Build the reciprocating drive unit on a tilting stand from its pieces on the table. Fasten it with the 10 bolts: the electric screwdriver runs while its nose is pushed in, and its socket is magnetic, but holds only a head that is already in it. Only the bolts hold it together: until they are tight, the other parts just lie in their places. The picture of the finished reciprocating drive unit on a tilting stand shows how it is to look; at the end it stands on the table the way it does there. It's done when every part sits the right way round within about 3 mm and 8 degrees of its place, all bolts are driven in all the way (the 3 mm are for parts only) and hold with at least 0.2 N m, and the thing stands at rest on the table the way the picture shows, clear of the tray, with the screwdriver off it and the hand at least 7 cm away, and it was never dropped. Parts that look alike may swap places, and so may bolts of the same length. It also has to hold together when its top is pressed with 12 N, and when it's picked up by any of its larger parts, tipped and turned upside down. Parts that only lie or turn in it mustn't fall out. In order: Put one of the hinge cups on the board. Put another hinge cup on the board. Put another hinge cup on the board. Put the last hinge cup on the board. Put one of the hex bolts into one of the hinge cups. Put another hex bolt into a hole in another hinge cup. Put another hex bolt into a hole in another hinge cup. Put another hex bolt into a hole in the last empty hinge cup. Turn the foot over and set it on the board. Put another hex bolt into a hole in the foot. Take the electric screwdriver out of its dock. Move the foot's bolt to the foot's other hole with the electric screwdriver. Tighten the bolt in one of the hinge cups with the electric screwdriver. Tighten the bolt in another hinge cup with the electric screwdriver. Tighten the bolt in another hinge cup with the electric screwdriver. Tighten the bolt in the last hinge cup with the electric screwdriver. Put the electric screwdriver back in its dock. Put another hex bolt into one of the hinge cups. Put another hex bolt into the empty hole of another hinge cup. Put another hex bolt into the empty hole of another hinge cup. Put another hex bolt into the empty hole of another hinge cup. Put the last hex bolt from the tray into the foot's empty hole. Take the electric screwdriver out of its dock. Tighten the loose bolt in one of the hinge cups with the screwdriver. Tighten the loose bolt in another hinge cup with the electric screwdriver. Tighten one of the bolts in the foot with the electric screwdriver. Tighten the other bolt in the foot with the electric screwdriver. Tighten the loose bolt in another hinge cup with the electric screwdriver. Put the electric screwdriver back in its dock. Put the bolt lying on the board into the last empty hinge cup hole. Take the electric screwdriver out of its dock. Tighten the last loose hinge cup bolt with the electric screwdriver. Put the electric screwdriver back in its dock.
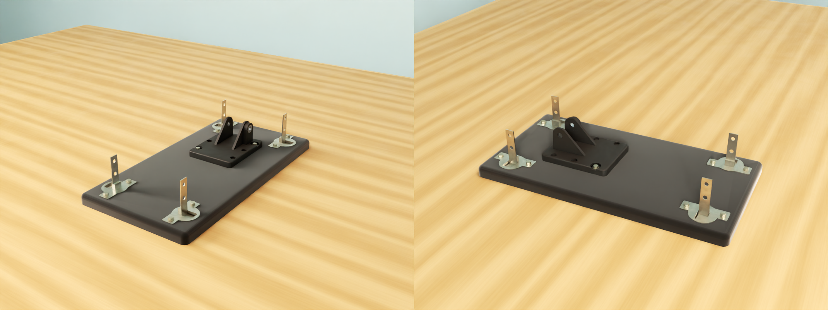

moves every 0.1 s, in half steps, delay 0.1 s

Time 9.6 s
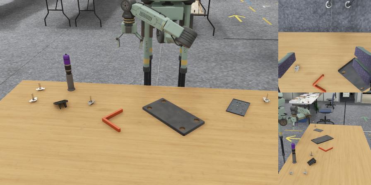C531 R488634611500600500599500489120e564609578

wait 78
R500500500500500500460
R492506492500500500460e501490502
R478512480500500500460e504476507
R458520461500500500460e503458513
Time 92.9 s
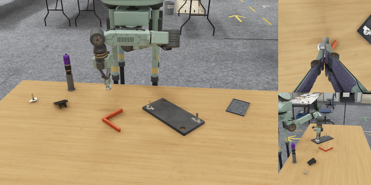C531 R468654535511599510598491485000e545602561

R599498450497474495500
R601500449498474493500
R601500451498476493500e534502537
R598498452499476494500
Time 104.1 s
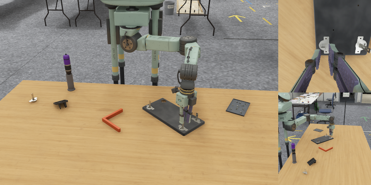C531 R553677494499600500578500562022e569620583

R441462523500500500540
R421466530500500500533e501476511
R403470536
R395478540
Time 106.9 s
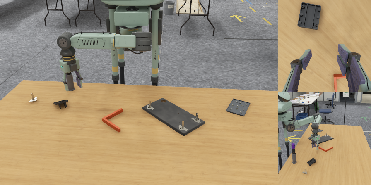C531 R409662547500600501578500562059e499602542

R390506539
R389512534e388504503
R389512532
R393508533
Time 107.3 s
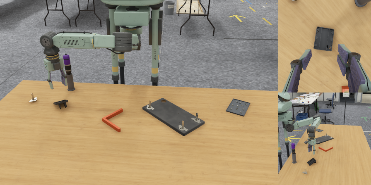C531 R387664554500600501578499562059e476602542

R397508534
R395510534e396510528
R397510532
R397510532498500501500
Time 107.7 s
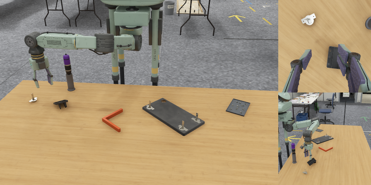C531 R363666562500600501578499562059e455605548

R404510532
R417510527e422512542
R444506517
R471502507
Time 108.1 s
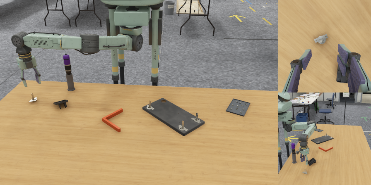C531 R348667568500600500578500563059e438608557

hold
R499500498
hold
hold
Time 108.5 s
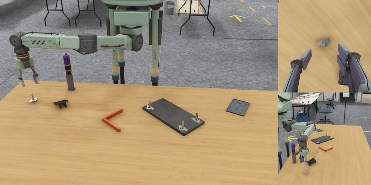C531 R348667568500600500578500562059e437608557

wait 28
R500500500500500500460
R500502500500508500460
R500504498500518500460
R499510496500534500462
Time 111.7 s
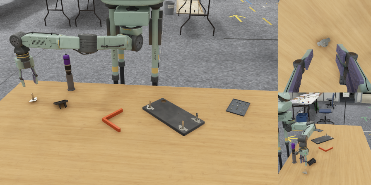C531 R348668568500600500583500556039e437609557

R499516496500550500500
R499520496500562500500e499512498
R499520498500566500500
R499520496498566500500
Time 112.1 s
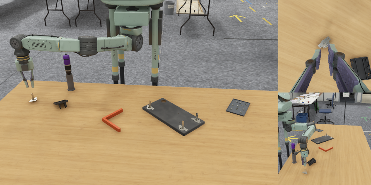C531 R347671567500600500598500522015e437612556

R499520496498566500500
R498520493498566500500e499512498
R497518495500566500500
R497516495500558500500
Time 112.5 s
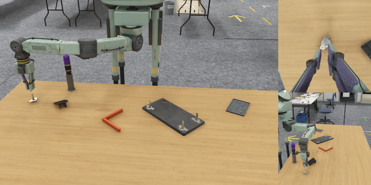C531 R347675566499600499597500474015e437615556

R499514496500546500500
R501508496498530500500
R500504498498514500500
R500500500500504500500
